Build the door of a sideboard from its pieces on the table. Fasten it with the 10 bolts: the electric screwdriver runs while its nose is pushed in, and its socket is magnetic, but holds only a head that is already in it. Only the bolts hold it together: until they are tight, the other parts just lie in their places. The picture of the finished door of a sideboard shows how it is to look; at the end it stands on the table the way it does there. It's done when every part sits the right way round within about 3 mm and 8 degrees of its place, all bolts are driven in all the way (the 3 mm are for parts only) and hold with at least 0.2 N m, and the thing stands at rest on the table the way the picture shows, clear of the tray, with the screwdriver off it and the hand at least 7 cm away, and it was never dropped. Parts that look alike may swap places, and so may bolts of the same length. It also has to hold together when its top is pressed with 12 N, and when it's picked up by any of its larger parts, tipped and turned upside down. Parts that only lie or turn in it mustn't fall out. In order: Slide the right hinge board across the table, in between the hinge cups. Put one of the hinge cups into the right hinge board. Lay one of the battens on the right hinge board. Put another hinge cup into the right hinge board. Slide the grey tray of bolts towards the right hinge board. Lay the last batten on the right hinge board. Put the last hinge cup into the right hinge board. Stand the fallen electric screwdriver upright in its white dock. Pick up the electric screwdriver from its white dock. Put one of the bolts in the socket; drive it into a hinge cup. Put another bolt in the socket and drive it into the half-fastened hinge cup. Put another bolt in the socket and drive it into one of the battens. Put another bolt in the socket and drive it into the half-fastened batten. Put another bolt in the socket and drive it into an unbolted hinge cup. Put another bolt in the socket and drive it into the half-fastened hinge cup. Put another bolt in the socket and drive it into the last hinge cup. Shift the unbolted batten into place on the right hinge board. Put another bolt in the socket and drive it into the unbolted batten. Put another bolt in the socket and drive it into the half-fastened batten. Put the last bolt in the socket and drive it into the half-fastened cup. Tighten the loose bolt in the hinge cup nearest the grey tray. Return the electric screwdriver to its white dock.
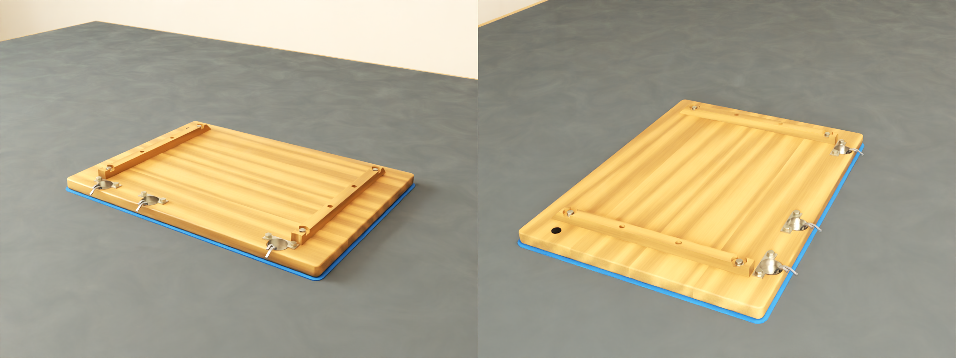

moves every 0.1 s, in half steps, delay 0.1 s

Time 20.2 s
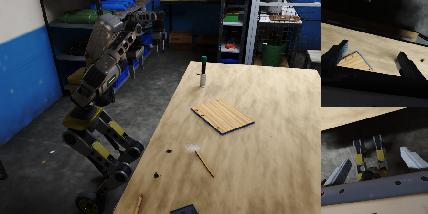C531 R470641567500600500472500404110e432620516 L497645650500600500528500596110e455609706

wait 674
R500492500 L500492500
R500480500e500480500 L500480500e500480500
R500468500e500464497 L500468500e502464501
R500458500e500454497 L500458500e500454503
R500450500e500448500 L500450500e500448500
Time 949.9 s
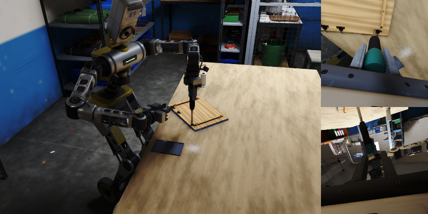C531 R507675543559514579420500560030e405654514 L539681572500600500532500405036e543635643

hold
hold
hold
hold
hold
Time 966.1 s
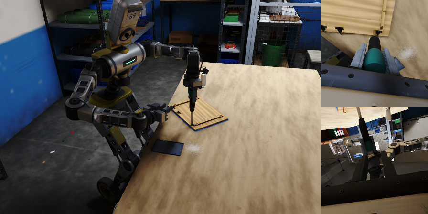C531 R507675543559514579420500560030e405656514 L539683572500600500532500405036e543645642

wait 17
L500508500
L500504500
L500500500
L500496500e500488500
L500490500
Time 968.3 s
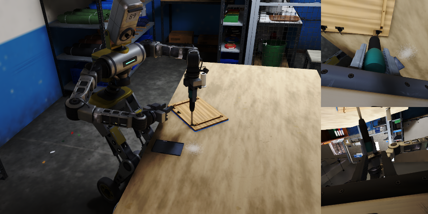C531 R507675543559514579420500560030e405656514 L539682572500600500532500405036e543644642

L502482501e499476502
L500464500
L500448500e494458498
L497442500500500500500e493448499
L500440500e490444499
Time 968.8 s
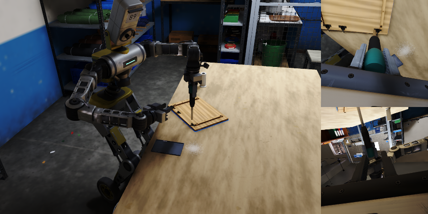C531 R507675543559514579420500560030e405656514 L539674572500600500532500405036e542638641

L500436500e489448498
L500436500
L500446500e484460497
L501458498e484460500
L500468500
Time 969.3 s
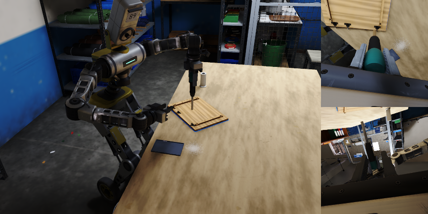C531 R507675543559514580420500560030e405656514 L539658572500600500532500405036e538623641

L500480500
L500492500
L500496500
hold
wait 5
R503500503 L502498504500498500500 B500500508
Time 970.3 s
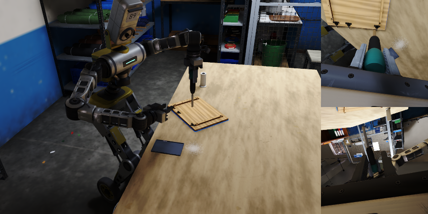C531 R507675543559514579420500560030e405656514 L539655572500600500532500405036e538622640

R515500510500496500500 L510498516500496500500 B500500523
R531500525500490500500 L522498535500492500500 B500500540
R541500536500488500500 L529500546500488500500 B500500553
R536500537500488500500 L524498548500488500500 B500500562
R526498531500490500500 L515498540500490500500e511498539 B500500566
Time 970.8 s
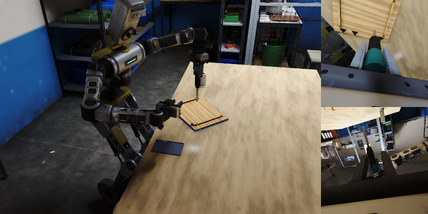C531 R525675560542514590409500542030e435657512 L551656594500600500551500414036e540623666

R515498519500494500500 L507498525500494500500 B500500564
B500500557
R492500491500504500500 L496496489500502500500 B500500546
R483500474500508500500 L492496469500506500500 B500500532
R476500460500510500500 L491498452500510500500 B500500515
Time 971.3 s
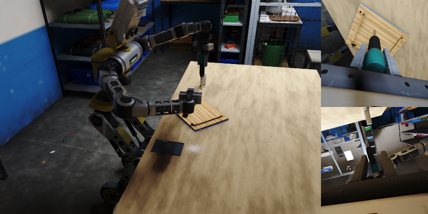C531 R541675583520514597402500520030e460658516 L558655623500600500569500428036e533622687

R474500453501512498500 L489498445500514500500
R476502458501512498500 L488498450500512500500
R483500471500508500500 L492498466500508500500
R492498488 L498500487
L500500497
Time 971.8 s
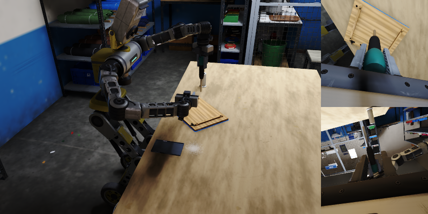C531 R537675576527514595404500527030e451657512 L556655614500600500564500423036e531622677

R498500499
hold
hold
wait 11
L500496506500498500500
L502496513500494500500
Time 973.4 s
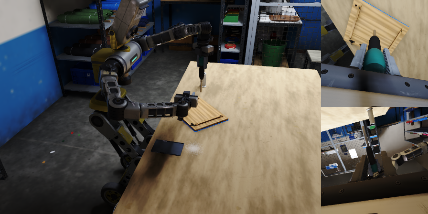C531 R536675575527514595404500527030e451657512 L556655613500600500564500423036e531622677

L506494527500486500500e499484526
L510490540500478500500
L514486557500470500500
L516488573500462500500e500492564
L521488585500456500500e492480576
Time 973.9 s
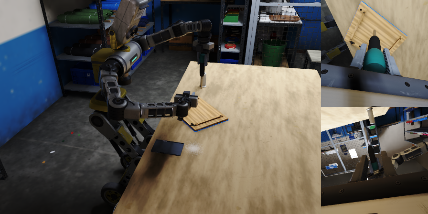C531 R536675575527514595404500527030e451657512 L558654622500600500576500435036e531620686

L520486592500452500500e488478577
L520488595500450500500
L523492595502450501500
L525494596502448501500e483502568
L523498598500448500500
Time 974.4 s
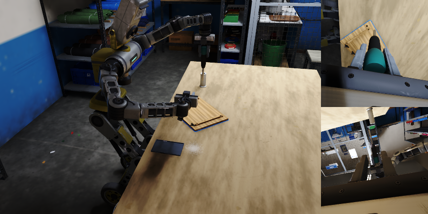C531 R536675575527514595404500527030e451657512 L564651647500600500597500475036e528618706

L523500598500450500500
L523502598502450501500
L520504592501452498500e478506552
L520506587501454498500
L516504575500460500500
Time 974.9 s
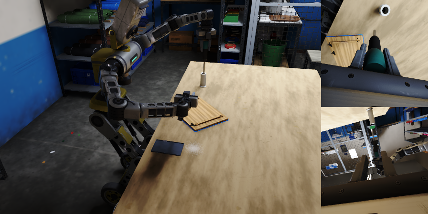C531 R536675575527514595404500527030e451657512 L570652674500600500597500523036e522620724

L515506561500468500500
L511504545500478500500
L506502529500486500500
L502500515500492500500
hold
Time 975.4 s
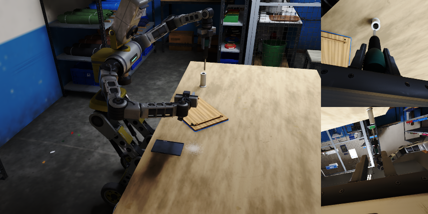C531 R536675575527514595404500527030e451657512 L573654690500600499587500548036e519623731

L500498500
hold
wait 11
L499502502
L496508505
L495520506
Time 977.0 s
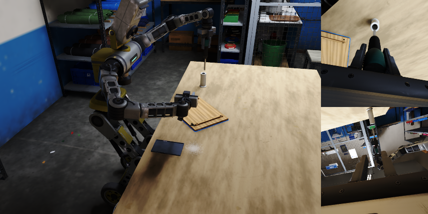C531 R536675575527514595404500527030e451657512 L573654690500600500587500549036e518623731

L495532509
L495544509e491514516
L495552506
L497556503
L499558502
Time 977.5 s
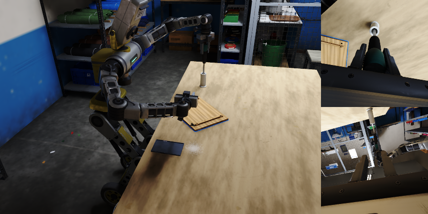C531 R536675575527514595404500527030e451657512 L572665692500600499587500549036e516627735

L500552500
L500544500
L500536500
L500528500
L498522499
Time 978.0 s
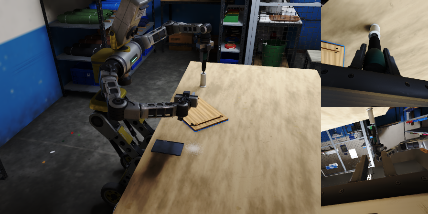C531 R536675575527514595404500527030e451657512 L572679692500600499587500549036e516633738

L498518499
L500512500
L500508500e500494500
hold
L500500500
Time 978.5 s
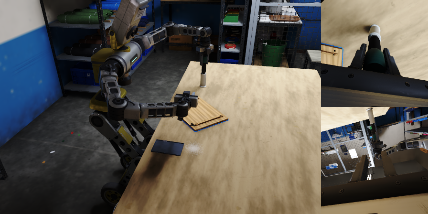C531 R536675575527514595404500527030e451657512 L572684692500600500587500550036e516634738

hold
hold
hold
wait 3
L500500500501500498526
hold
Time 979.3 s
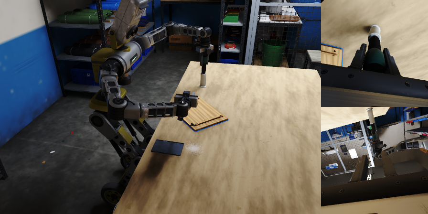C531 R536675575527514595404500527030e451657512 L572684692500600500587500549036e516633738

hold
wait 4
L500498500
L500494500
L500486500
L498476499
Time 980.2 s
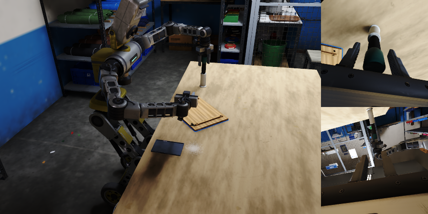C531 R536675575527514595404500527030e451657512 L572683692500600500587500549062e516633738

L500466500
L500458500
L500450500
L500444500
L498444499
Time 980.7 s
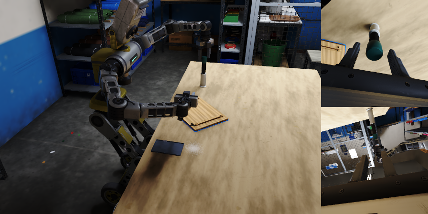C531 R536675575527514595404500527030e451657512 L571670692500600500587500549062e516629737

L500450500
L500458500
L500468500
L500478500
L502486501
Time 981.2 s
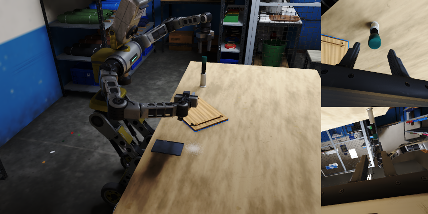C531 R536675575527514595404500527030e451657512 L571660692500600500587500549062e517626735

hold
hold
hold
hold
hold
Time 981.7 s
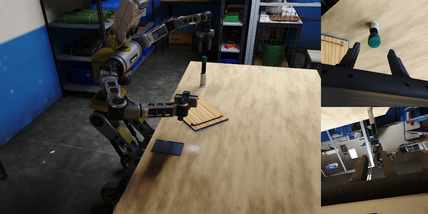C531 R536675575527514595404500527030e451657512 L571659692500600500587500549062e517626734

hold
hold
hold
hold
hold
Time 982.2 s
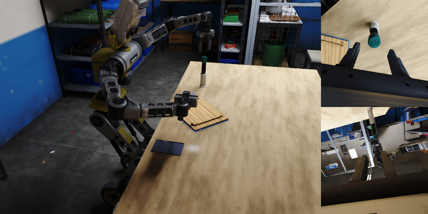C531 R536675575527514595404500527030e451657512 L571659692500600500587500549062e517626734

done
